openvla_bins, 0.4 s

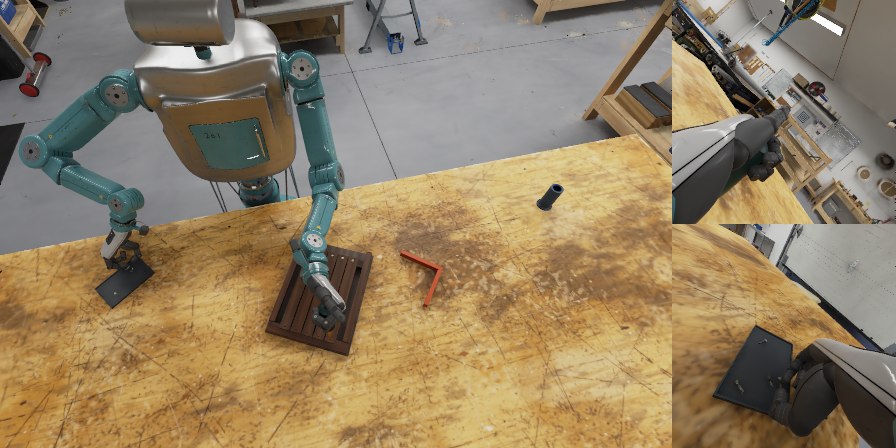R -636 123 1068, 12 64 76, -81 51 -30, 3, tips 17 34 106, 18 60 108, 6 44 74. L -47 224 683, -40 73 -55, -91 -29 28, 0, tips 65 -95 80, 22 -33 67, 5 -29 64. Base. Camera 961, -3 -54 -84

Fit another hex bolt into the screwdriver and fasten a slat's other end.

128 130 132 128 128 129 8 128 128 128 128 128 128 128 128 128 129 131 130 128 128 128 0 128 128 128 128 128 128 128 128 128 128 128 128
